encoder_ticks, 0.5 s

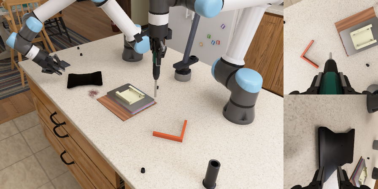R joints -17 37 79 72 82 98, 598 -412 88, -62 34 -70, -62 34 71, 24. L joints 19 -12 105 93 91 -3, 396 168 319, 0 1 -100, -37 -93 -1, 29. Camera 1036 817 761, -54 -62 -57, -76 65 1
1849,2471,2950,2868,2977,3166,24,2259,1906,3245,3101,3079,2015,29

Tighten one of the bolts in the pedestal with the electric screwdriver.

1849,2471,2951,2869,2977,3167,24,2438,2006,3169,3127,3072,2193,0
